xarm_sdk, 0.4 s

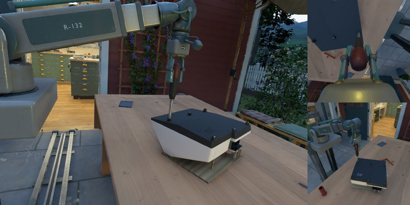R 569 28 1079, 0 0 -100, -96 -27 0, 33. Base. Camera 261 -583 1163, 35 90 -26, 94 -33 10
arm.set_servo_cartesian([569.0, 27.9, 1078.7, 180.0, -0.3, -74.4])
arm.set_gripper_position(296)
base.move(0.0, 0.0, 0.0)

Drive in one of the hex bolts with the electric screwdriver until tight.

arm.set_servo_cartesian([569.0, 27.9, 1074.9, 179.9, -0.4, -74.3])
arm.set_gripper_position(136)
